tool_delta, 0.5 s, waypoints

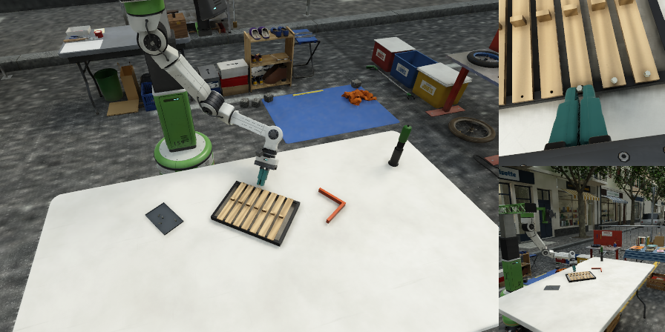R 25 989 952, -28 77 -58, -90 0 43, 6. Base. Camera 1032, -2 68 73, 100 3 0

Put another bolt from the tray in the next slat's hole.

R502500507500500500494
